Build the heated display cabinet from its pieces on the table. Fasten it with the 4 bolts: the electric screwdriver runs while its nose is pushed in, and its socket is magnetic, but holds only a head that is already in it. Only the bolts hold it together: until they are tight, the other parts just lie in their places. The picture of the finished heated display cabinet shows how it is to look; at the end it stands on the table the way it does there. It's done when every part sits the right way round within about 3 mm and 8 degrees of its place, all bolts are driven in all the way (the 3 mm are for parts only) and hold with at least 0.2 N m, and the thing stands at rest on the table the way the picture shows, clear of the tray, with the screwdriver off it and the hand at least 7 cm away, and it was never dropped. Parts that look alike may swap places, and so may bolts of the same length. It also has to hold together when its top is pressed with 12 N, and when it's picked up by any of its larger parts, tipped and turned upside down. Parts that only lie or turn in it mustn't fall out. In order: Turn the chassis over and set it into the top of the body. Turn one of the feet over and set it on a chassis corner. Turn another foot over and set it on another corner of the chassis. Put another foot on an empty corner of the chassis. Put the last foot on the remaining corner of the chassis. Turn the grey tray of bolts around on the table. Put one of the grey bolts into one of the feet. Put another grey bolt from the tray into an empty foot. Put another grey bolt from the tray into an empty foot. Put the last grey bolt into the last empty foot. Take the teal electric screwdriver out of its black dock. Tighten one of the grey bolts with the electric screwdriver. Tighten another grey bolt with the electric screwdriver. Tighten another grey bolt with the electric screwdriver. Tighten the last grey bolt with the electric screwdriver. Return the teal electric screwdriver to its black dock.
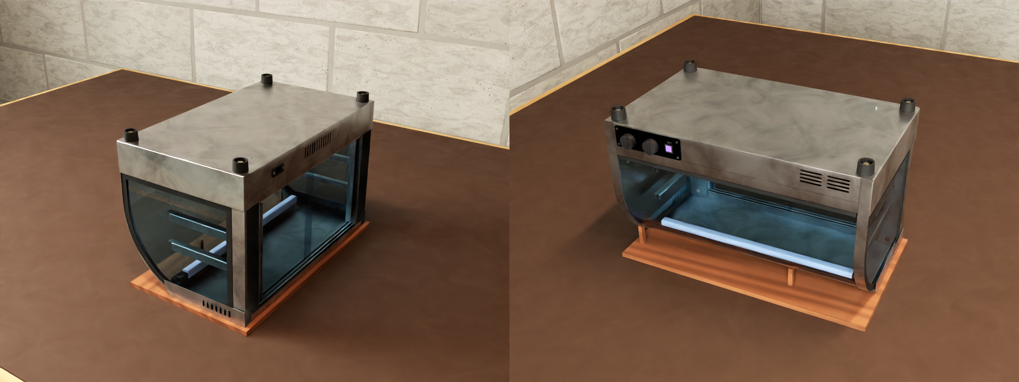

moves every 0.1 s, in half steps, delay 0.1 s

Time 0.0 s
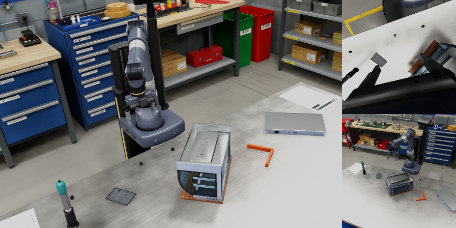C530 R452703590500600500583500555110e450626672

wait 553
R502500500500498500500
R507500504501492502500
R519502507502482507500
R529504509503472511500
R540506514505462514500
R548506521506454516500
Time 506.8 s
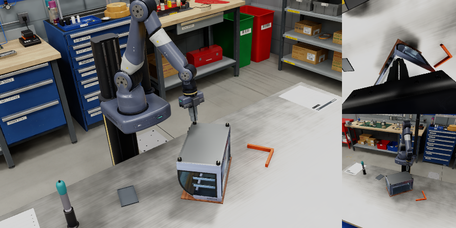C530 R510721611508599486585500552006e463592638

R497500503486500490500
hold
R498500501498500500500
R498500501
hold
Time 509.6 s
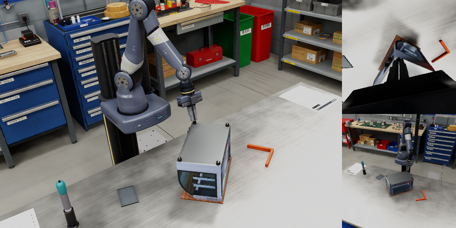C530 R510721611513596477585500552006e462591641

hold
hold
R498500500
hold
hold
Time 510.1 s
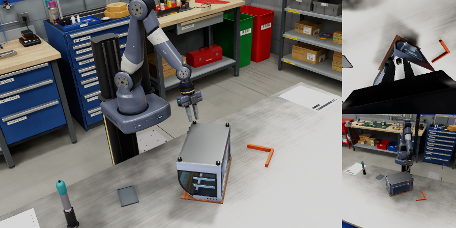C530 R510721611513596477585500552024e462591641

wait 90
R498494500
R498482500
R491476494500500498505
R482478483502502500500
R469482467502504500500
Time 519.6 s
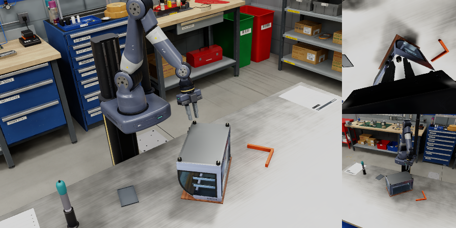C530 R509718611514596477585500552029e459590642

R457488450504504501500
R444492438505506503505
R438490428505508503500
R434490427503508503505
R429490430503506503500
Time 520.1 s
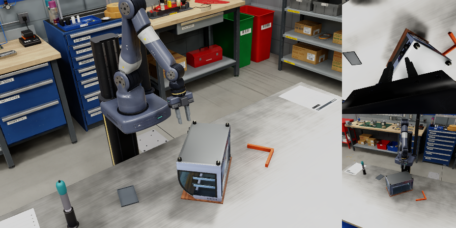C530 R497715597511598481588499548034e451589639

R426490436505506503505
R421490438505508503500
R419490436505508503504
R425490431505508503500
R430492428505506503504
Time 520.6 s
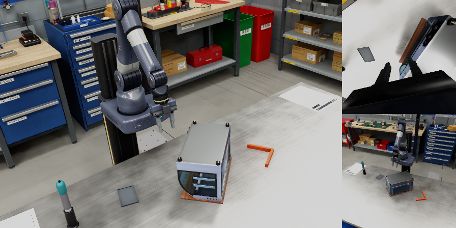C530 R477712580508599485591499542048e444588634

R432492427503506503500
R432492427503506503504
R430494426503506505500
R430494426503506505503
R432492429503506503500
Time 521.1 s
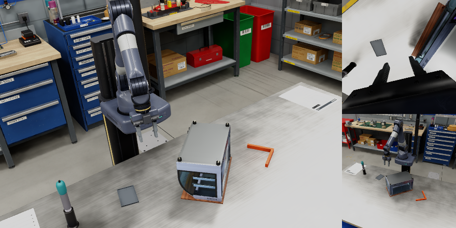C530 R458710561506599490593499537056e440591624

R432492429503504503500
R429494430503504503500
R428494434503506503500
R428494436
R425496439501504502504
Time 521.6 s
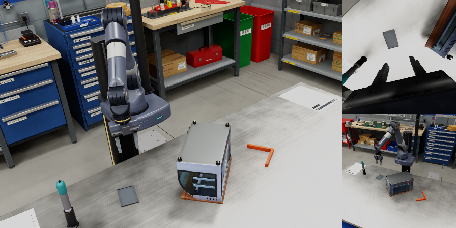C530 R439708542503600493595499532059e434596611

R424496443503504503500
R421494445503504503497
R419494446501504502500
R416496450501504502500
R415496453502504500500
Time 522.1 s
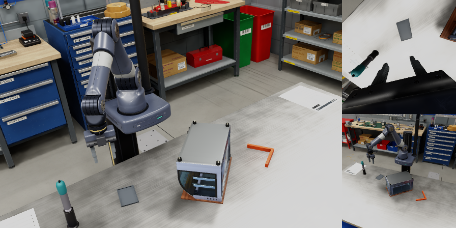C530 R417707526502600496596500529060e426603600

R414494455502504500500
R411494459501504502500
R410496463501502502500
R411494467501502502500
R418498473501504502500
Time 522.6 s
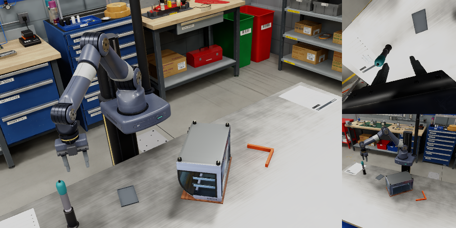C530 R394706515501600499597500526060e415613590

R433506479
R456514487
R477520494
R492518500
hold
